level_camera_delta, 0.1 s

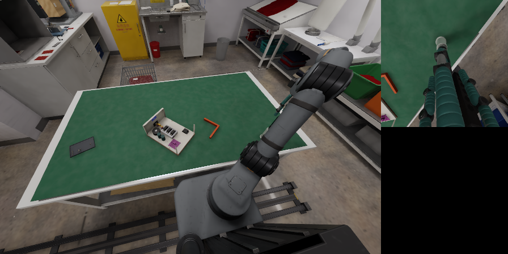R 521 526 484, -1 100 0, 100 1 -6, 62. Base. Camera 771, 0 80 60, 100 0 0

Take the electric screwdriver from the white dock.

R500503500500500500495 B500500500
